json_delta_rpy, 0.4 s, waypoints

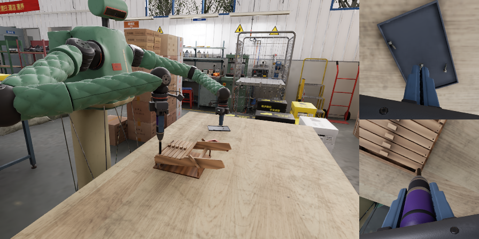R 568 -315 951, 0 -1 -100, 61 -79 0, 34. L 720 321 803, 0 0 -100, 22 97 0, 2. Camera 947 -1071 1248, -34 89 -29, 93 37 3

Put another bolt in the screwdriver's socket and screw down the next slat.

{"right": {"position": {"x": 0.0, "y": 0.1, "z": -2.8}, "rotation": {"roll": 0.7, "pitch": -0.1, "yaw": 0.0}, "grip": 0.22}, "left": {"position": {"x": -0.1, "y": -0.2, "z": 0.2}, "grip": 0.00}}
